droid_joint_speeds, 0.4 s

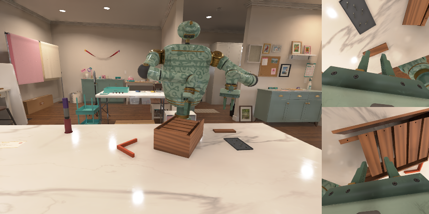R joints 74 21 -96 107 91 -111 67, 413 -72 158, 22 -13 -97, 82 -51 26, 48. L joints 52 43 -59 115 106 -125 65, 398 200 187, -1 -1 -100, -64 -77 1, 30. Torso joints 391. Base. Camera 1358 -336 417, -97 11 -23, 10 99 2

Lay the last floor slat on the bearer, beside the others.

[0.02, 0.02, 0.01, 0.01, 0.05, -0.01, -0.03, 0.57, -0.06, 0.02, 0.02, 0.02, -0.05, 0.02, -0.17, 0.36, 0.000, 0.000, 0.000, 0.000]
